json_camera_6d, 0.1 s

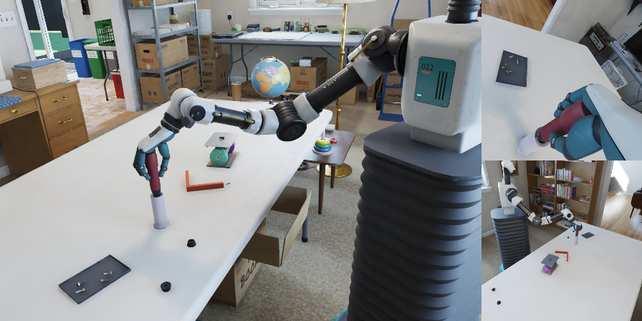R -248 38 1122, -1 93 37, -93 13 -34, 23, tips 17 30 123, 24 67 125, 6 68 125, -10 43 56, -22 42 51. Base. Camera 682, -4 -90 -43
{"arm": {"position": [-0.248, 0.038, 1.122], "rotation": [0.362, 0.350, -0.864, -0.932, 0.130, -0.338], "gripper": 0.023, "thumb": [0.017, 0.030, 0.123], "index": [0.024, 0.067, 0.125], "middle": [0.006, 0.068, 0.125], "ring": [-0.010, 0.043, 0.056], "little": [-0.022, 0.042, 0.051]}, "base": [0.000, 0.000, 0.000]}

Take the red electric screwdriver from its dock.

{"arm": {"position": [-0.249, 0.005, 1.108], "rotation": [0.361, 0.351, -0.864, -0.932, 0.126, -0.339], "gripper": 0.008, "thumb": [0.018, 0.048, 0.117], "index": [0.023, 0.060, 0.123], "middle": [0.006, 0.058, 0.121], "ring": [-0.010, 0.043, 0.056], "little": [-0.021, 0.041, 0.051]}, "base": [0.000, 0.000, 0.000]}
